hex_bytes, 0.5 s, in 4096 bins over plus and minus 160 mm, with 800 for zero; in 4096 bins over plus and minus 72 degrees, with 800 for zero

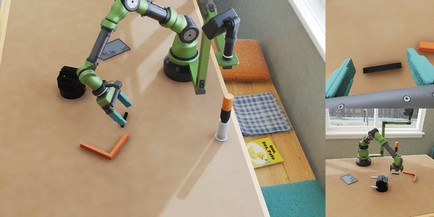R -90 1309 1297, 64 76 -11, -17 0 -98, 90. Camera 1354, 3 70 71, 100 -4 0

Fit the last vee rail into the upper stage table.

7CE7F787F80270A80C0A9
